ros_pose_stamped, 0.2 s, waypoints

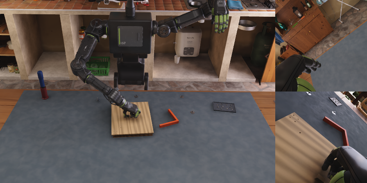R 431 20 26, -1 2 -100, -14 99 2, 16, tips 17 25 107, 17 68 108, 7 44 74, -10 40 66, -21 39 59. L 358 471 616, 0 0 -100, -100 0 0, 96, tips 15 12 123, 21 -106 124, 4 -106 125, -13 -107 122, -28 -104 102. Base. Camera 1825 50 1201, -82 0 -57, 0 100 1
right_pose: {position: {x: 0.4306, y: 0.0198, z: 0.0256}, orientation: {x: 0.071, y: -0.997, z: -0.009, w: 0.004}}
right_gripper: {position: 0.0162}
right_thumb: {thumb_x: 0.0175, thumb_y: 0.0249, thumb_z: 0.1067}
right_index: {index_x: 0.0171, index_y: 0.0684, index_z: 0.1076}
right_middle: {middle_x: 0.0066, middle_y: 0.0437, middle_z: 0.0737}
right_ring: {ring_x: -0.0097, ring_y: 0.0402, ring_z: 0.0658}
right_little: {little_x: -0.0208, little_y: 0.0393, little_z: 0.0594}
left_pose: {position: {x: 0.3582, y: 0.4706, z: 0.6158}, orientation: {x: 0.707, y: -0.707, z: -0.001, w: 0.001}}
left_gripper: {position: 0.0960}
left_thumb: {thumb_x: 0.0151, thumb_y: 0.0120, thumb_z: 0.1231}
left_index: {index_x: 0.0211, index_y: -0.1056, index_z: 0.1242}
left_middle: {middle_x: 0.0040, middle_y: -0.1062, middle_z: 0.1253}
left_ring: {ring_x: -0.0126, ring_y: -0.1069, ring_z: 0.1215}
left_little: {little_x: -0.0281, little_y: -0.1044, little_z: 0.1022}
base: {forward: 0.0000, left: 0.0000, turn_left: 0.000}

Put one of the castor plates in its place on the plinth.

right_pose: {position: {x: 0.4312, y: 0.0196, z: 0.0391}, orientation: {x: 0.070, y: -0.997, z: -0.009, w: 0.004}}
right_gripper: {position: 0.0167}
right_index: {index_x: 0.0172, index_y: 0.0688, index_z: 0.1071}
right_middle: {middle_x: 0.0066, middle_y: 0.0437, middle_z: 0.0738}
right_ring: {ring_x: -0.0097, ring_y: 0.0403, ring_z: 0.0656}
right_little: {little_x: -0.0212, little_y: 0.0394, little_z: 0.0589}
left_pose: {position: {x: 0.3582, y: 0.4707, z: 0.6157}, orientation: {x: 0.707, y: -0.707, z: -0.001, w: 0.001}}
base: {forward: -0.0001, left: -0.0002, turn_left: 0.000}
